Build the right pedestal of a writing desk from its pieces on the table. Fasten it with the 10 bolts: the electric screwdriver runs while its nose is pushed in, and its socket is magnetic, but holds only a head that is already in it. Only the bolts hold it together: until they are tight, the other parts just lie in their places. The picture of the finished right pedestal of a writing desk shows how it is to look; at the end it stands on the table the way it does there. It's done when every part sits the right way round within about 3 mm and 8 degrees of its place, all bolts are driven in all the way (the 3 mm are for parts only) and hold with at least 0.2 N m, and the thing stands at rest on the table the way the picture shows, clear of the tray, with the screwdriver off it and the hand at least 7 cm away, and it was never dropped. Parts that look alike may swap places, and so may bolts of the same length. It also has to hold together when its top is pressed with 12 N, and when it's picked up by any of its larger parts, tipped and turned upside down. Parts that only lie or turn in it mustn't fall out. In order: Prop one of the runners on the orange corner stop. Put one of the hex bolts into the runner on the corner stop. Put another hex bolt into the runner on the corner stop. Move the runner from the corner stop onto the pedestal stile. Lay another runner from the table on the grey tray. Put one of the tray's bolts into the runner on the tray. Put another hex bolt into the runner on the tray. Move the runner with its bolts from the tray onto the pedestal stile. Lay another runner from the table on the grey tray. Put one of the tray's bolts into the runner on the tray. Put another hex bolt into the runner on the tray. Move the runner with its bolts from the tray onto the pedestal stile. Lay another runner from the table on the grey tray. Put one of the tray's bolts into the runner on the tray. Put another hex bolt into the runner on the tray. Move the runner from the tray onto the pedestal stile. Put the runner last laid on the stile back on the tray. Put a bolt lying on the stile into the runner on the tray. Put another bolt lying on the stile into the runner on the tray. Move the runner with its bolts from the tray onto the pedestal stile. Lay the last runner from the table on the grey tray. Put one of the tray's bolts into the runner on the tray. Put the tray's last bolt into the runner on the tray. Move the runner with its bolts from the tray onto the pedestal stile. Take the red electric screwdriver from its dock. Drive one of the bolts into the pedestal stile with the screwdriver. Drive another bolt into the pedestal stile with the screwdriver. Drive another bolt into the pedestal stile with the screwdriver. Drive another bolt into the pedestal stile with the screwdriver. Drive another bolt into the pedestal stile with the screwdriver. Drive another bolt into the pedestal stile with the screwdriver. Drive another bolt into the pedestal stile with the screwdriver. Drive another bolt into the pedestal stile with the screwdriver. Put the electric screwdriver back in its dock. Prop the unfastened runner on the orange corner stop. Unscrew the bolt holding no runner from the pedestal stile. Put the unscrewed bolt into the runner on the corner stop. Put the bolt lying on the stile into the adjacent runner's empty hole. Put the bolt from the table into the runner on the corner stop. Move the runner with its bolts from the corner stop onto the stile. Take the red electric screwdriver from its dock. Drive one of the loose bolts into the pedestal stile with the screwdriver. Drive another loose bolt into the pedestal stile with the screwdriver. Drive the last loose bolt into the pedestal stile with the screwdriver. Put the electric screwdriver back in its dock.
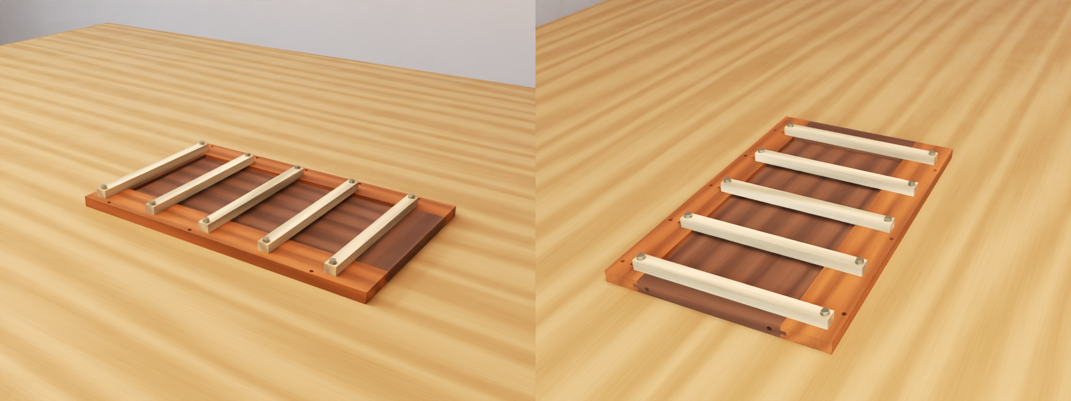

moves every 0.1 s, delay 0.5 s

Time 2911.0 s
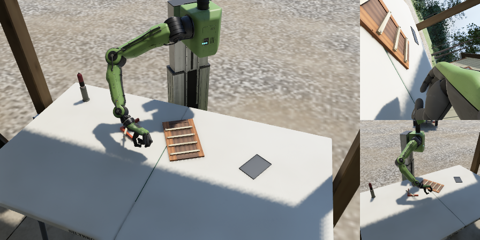C540 R456778525504583444592475470007t518531606i518563608m506543574r490540566e419691606

R511497492503517494500
R511497493503517493500
R511497493502516493500
R511497493502516493500
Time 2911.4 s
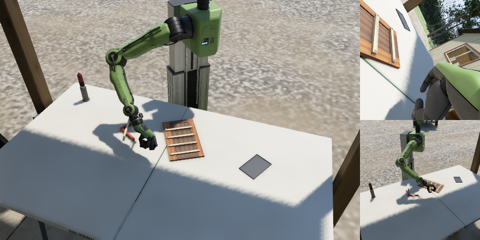C540 R462777520493587452581477446007t518531606i518563608m506543574r490540566e420694607

R510497493502516492500
R510497493502516491500
R510496492502516491500
R510496492502515491500
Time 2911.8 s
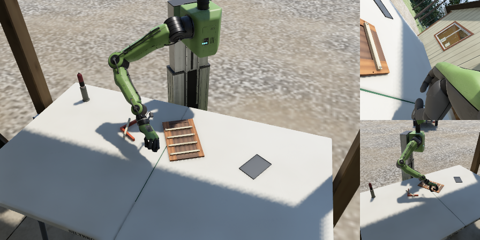C540 R466776517489590459562473426007t518531606i518563608m506543574r490540566e423701608

R511497493502515490500
R510498494502514491500
R509497494502513492500
R508497495501511493500
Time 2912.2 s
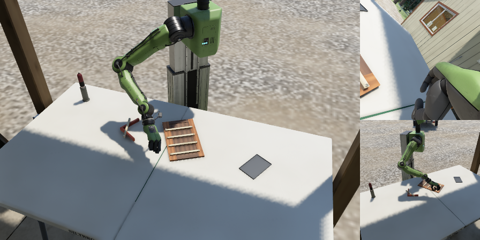C540 R470774515491593464538470413007t518531606i518563608m506543574r490540566e428708610

R505498497501507495500
R503498498500504497500
R501499499
hold
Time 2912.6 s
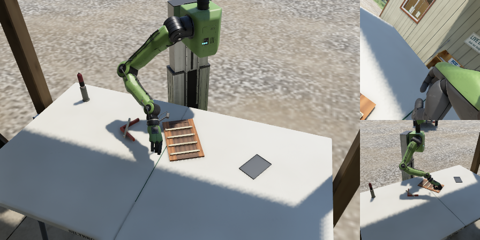C540 R475773512497595468514469406007t518531606i518563608m506543574r490540566e433715610

R500500500500500500500
hold
B500500499
R497500501 B496500491
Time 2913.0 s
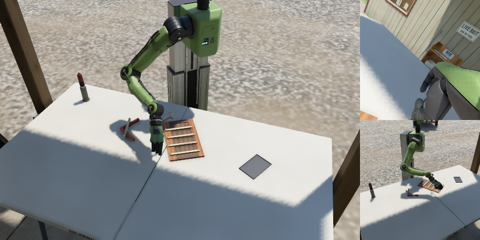C540 R477772511501595470502470405007t518531606i518563608m506543574r490540566e435717609

R488499503501502500500 B488500474
R475499508502505499500 B480501456
R468498512503506499500 B475501445
R473498511503505500500 B474501443
R487499505502503500500 B477501449
R502500499500500500500 B483501461
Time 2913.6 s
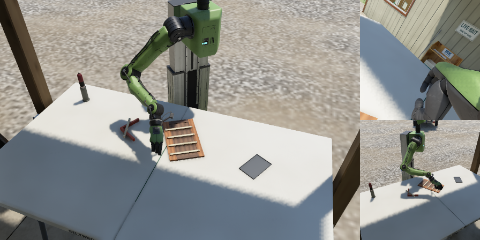C540 R473773512500595470500470405007t518531606i518563608m506543574r490540566e431715614

R516500492499497501500 B491500480
R526501485497495501500
R528502483497494501500
R522501488498496501500
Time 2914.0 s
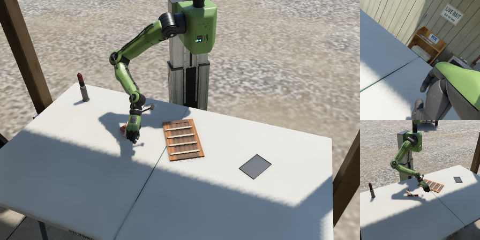C540 R436772539494597475478474406007t518531606i518563608m506543574r490540566e414705640

R511500495499498501500
R504499499
hold
R499500499
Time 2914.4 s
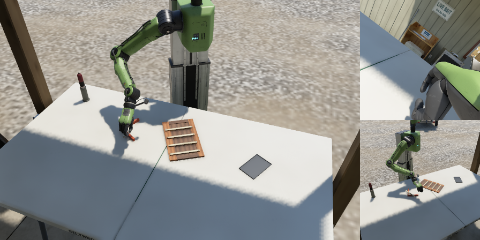C540 R436772543494596472477471407007t518531606i518563608m506543574r490540566e420714647

hold
hold
hold
hold
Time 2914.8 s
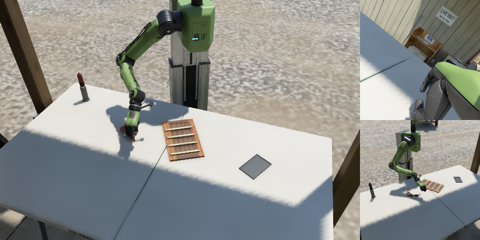C540 R441772541494595470480469407007t518531606i518563608m506543574r490540566e423717646

hold
R500500501501501500500
R498499505502504499500
R496499509503507498500
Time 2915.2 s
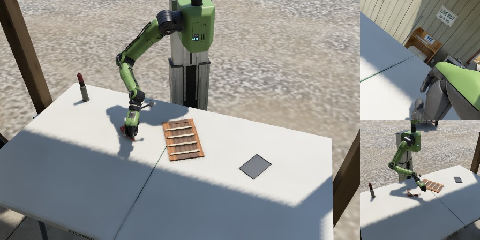C540 R441772540494595470480469407007t518531606i518563608m506543574r490540566e423717646

R494500512504510498500
R493501515505513497500
R493500517505515497500
R493500518505516497500
R492500518505517497500
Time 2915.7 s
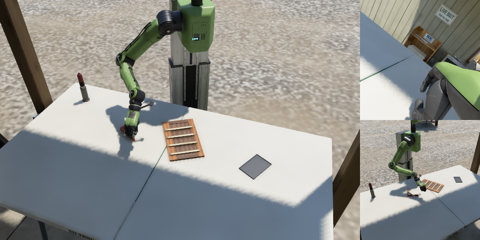C540 R440772542493596472476471407007t518531606i518563608m506543574r490540566e422716646

R492500517504517498500
R493500516503517498500
R493500516503517498500
R493500516503517498500
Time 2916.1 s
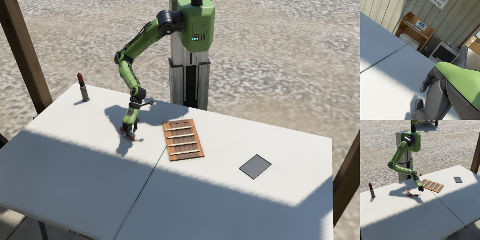C540 R437772549493598481457480412007t518531606i518563608m506543574r490540566e420714648

R493500516502517499500
R493500516502517499500
R494500516502517499500
R494501515501518499500
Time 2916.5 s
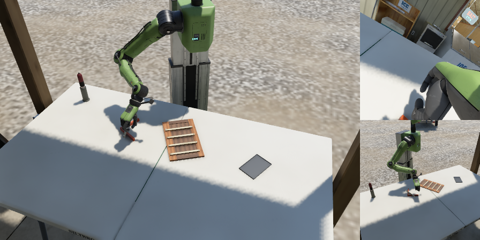C540 R433773557493599488435486425007t518531606i518563608m506543574r490540566e420714648

R493501515501518500500
R494502515501517500500
R495503515501517500500
R495504514501517500500
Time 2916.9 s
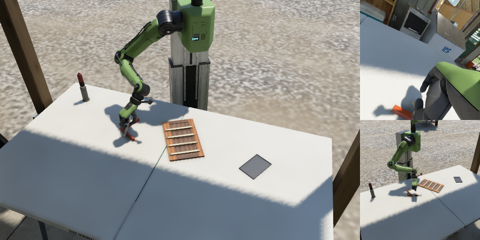C540 R430773564493599492418490444007t518531606i518563608m506543574r490540566e421715649

R495506514501517500500
R494509514501518500500
R495513514500517500500
R496517511500515499500
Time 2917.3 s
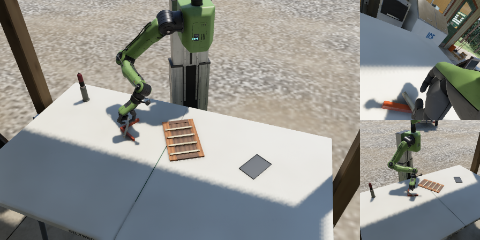C540 R427774571492600495406491468007t518531606i518563608m506543574r490540566e424718649

R497519509501512499500
R499518504501507498500
R500514501
hold
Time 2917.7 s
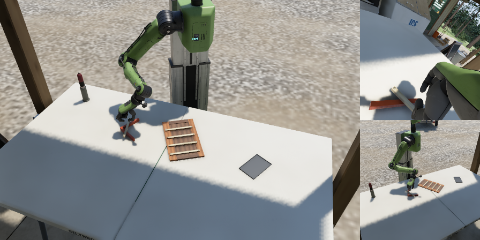C540 R425776577491600498401491491007t518531606i518563608m506543574r490540566e426720649

R500501500500500500500
hold
hold
hold
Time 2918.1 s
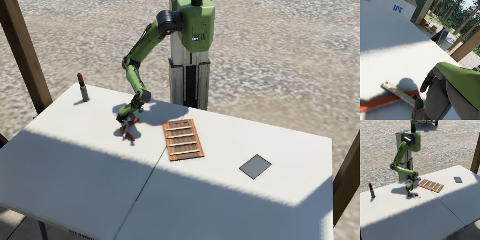C540 R424785581494600500401494509007t518531606i518563608m506543574r490540566e431725649

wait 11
R500506501500500499500
R500512501500500498500
R500514501500501498500
R500511500500500498500
R500507500500500499500
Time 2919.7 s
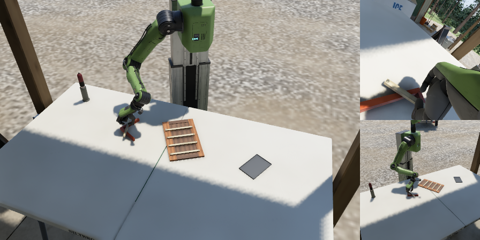C540 R424786581494600500401494509007t518531606i518563608m506543574r490540566e431725649

hold
hold
hold
hold
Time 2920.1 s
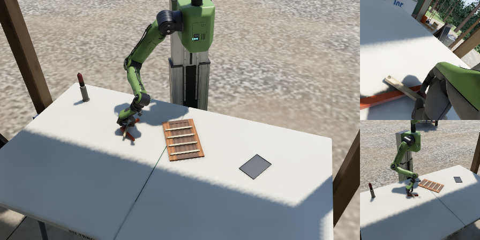C540 R424791581497600501400497509007t518531606i518563608m506543574r490540566e433726650

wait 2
R500501501
hold
R500501500
R500501499
R500501499
R500501500
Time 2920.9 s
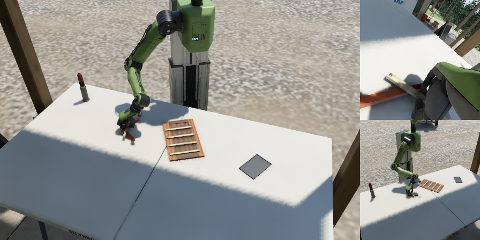C540 R424792581497600501400497509007t518531606i518563608m506543574r490540566e433726650

hold
R500500500500500500500
hold
hold
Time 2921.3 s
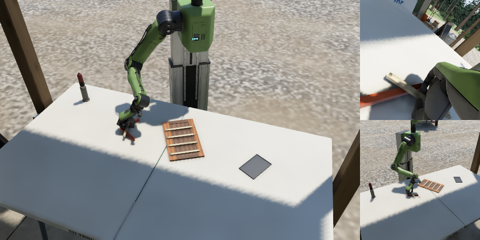C540 R423792581497600501400497509007t518531606i518563608m506543574r490540566e433727650

Rt500505500i501495500
hold
Ri501495500
Ri500495500
Rt500498499i500499499
Rt500500498i500497497m500500498r500500498
Rt500501498m500500497r500500497
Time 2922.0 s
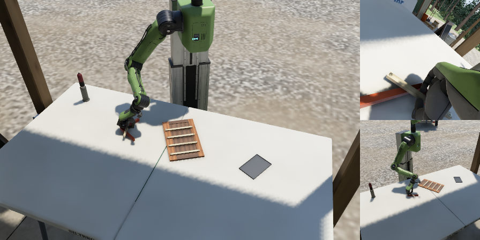C540 R423792581497600501400497509002t518534606i518560608m506543574r490540566e433727650

Rt500504499i500497499m500500497
Rm500500497r500500497
Rm500500497r500500497
Ri501496499m500500497
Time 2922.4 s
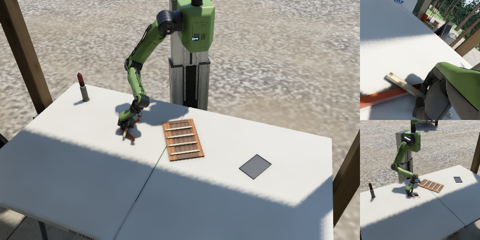C540 R423792581497600501400497509002t517534606i518558607m506543573r490540565e433727650

Rt501503499m500500497r500500497
Rm500500497r500501498
Rt501504499r500501498
Ri500496498m500501498r500501499
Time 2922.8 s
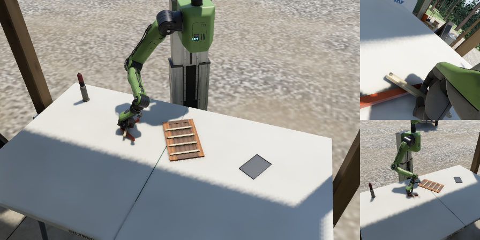C540 R423792581497600501400497509000t517535606i518557608m506543569r490540561e433727650

R501497500r500501499
R501493501500500501500
R500488501500500502500
R500485500500500502500
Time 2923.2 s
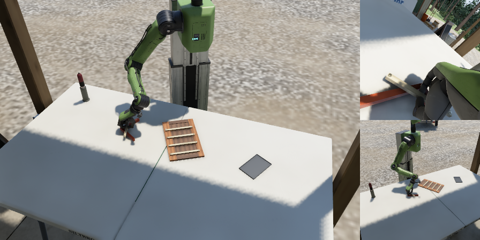C540 R423792581497600501400497509000t518535606i519557608m506543566r490541558e433727650

R500485500500500502500
R500486500500500502500
R500491500
R500496499
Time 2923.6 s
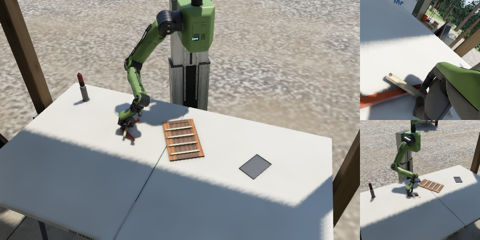C540 R423790581496600500401496509000t518535606i518557608m506544564r490542557e432726650

R500499499500500500500
hold
hold
hold
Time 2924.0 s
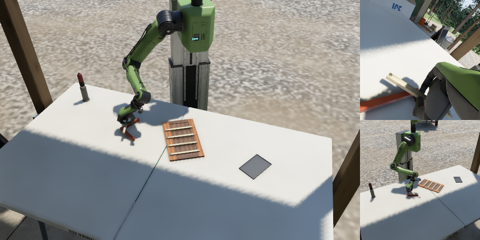C540 R423784581493600500401493509000t518535606i518557608m506544564r490542557e430724649

hold
hold
hold
hold
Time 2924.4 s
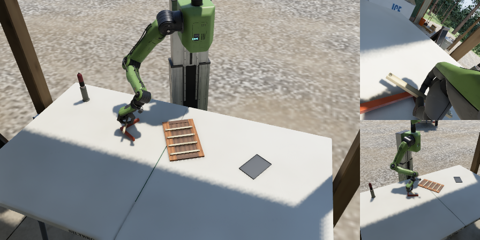C540 R423784581493600500401493509000t518535606i518557608m506544564r490542557e430724649

hold
hold
hold
hold
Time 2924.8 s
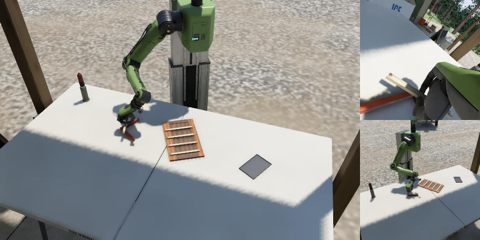C540 R423784581493600500401493509000t518535606i518557608m506544564r490542557e430724649

hold
hold
hold
hold
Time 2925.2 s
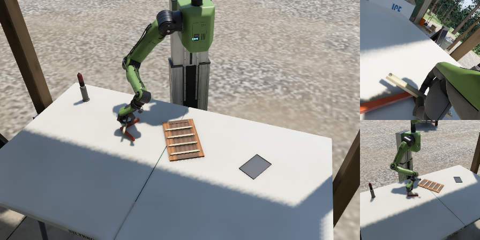C540 R423784581493600500401493509000t518535606i518557608m506544564r490542557e430724649

hold
hold
hold
hold
hold
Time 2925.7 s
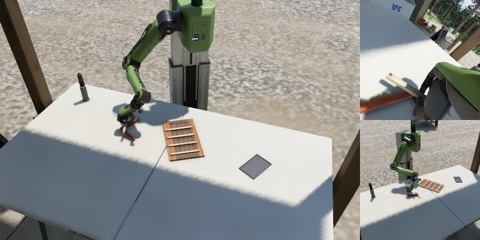C540 R423784581493600500401493509000t518535606i518557608m506544564r490542557e430724649

hold
hold
hold
hold
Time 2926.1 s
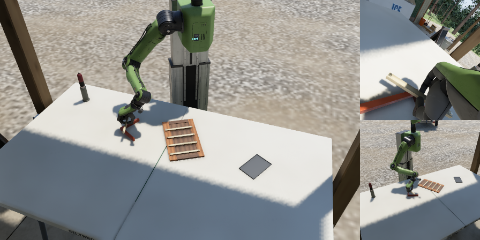C540 R423784581493600500401493509000t518535606i518557608m506544564r490542557e430724649

hold
hold
hold
hold
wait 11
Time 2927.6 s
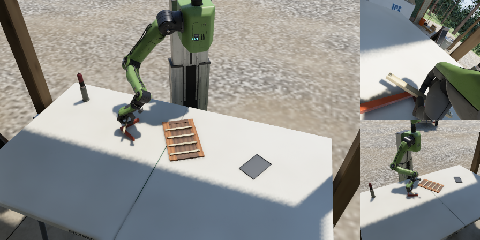C540 R423784581493600500401493509000t518535606i518557608m506544564r490542557e430724649

Rt500503499
hold
hold
hold
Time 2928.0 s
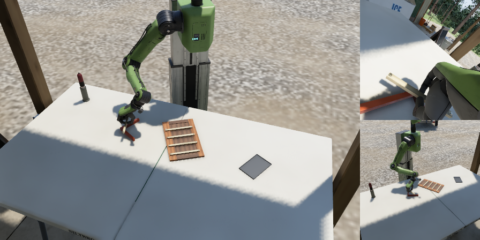C540 R423784581493600500401493509000t518535606i518557608m506544564r490542557e430724649

hold
hold
hold
hold
hold
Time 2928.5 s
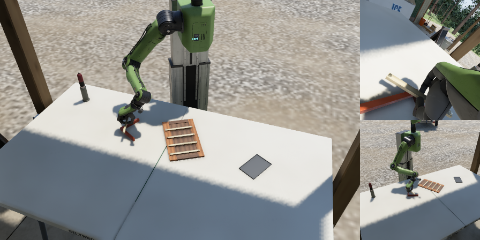C540 R423784581493600500401493509000t517535606i518557608m506544564r490542557e430724649

hold
hold
hold
hold
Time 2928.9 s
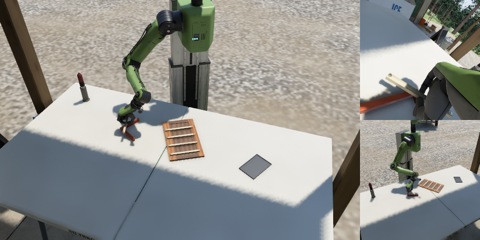C540 R423784581493600500401493509000t517535606i518557608m506544564r490542557e430724649

hold
hold
hold
hold
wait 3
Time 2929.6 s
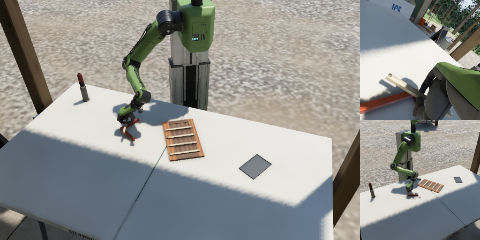C540 R423784581493600500401493509000t517535606i518557608m506544564r490542557e430724649

hold
R501500499500499500500
R501499497500498500500
R502499494500496499500
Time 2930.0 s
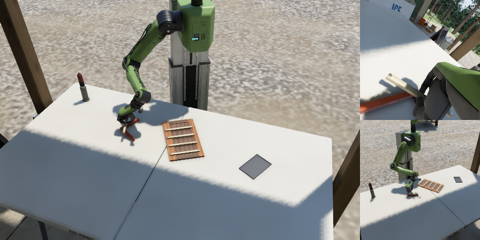C540 R423784581493600500401493509000t517535606i518557608m506544564r490542557e430724649

R502498491500495499500
R503498488500494499500
R504497486499492499500
R505496484499490498500
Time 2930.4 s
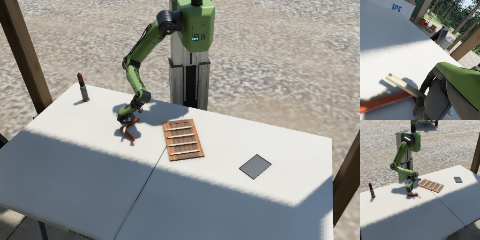C540 R424784581493600500401493508000t517535606i518557608m506544564r490542557e430724649

R505496482499490499500
R505496481499490499500
R505496481499489499500
R505496481499489499500
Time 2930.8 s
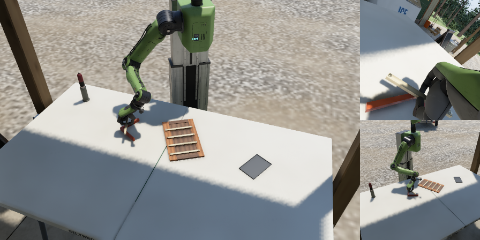C540 R425783576495600500400495500000t517535606i518557608m506544564r490542557e431725647

R505496482499489499500
R506496481498489499500
R505496481498489500500
R505496481499489500500
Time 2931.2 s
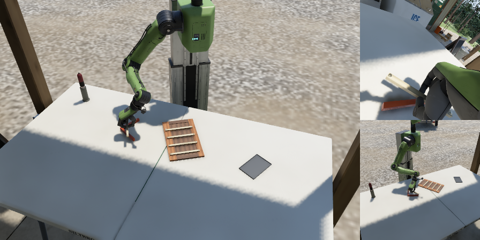C540 R427781568497600498401497484000t517535606i518557608m506544564r490542557e431725644

R505496480499489500500
R506496481498490500500
R506495482498490500500
R505496483498491501500
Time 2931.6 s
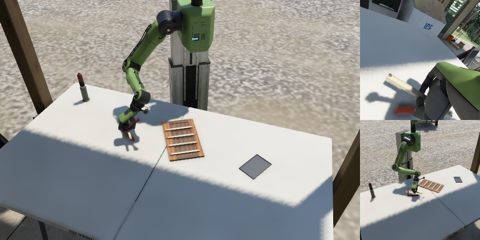C540 R429780560499600496405497468000t517535606i518557608m506544564r490542557e432726641

R504496485498492501500t500504498
R503496488499494501500
R502497491499495501500
R502498494499497500500
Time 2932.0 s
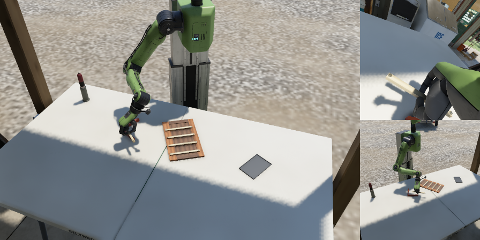C540 R432778551499600494412496454000t517535606i518557608m506544564r490542557e433727638

Rt501503499
hold
hold
R500500500
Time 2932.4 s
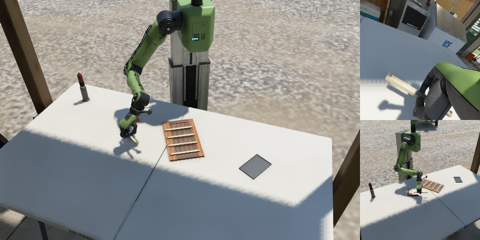C540 R433776545498600492417494444000t517535606i518557608m506544564r490542557e434727635

hold
hold
B499500501
R501500500500499500500 B498500501
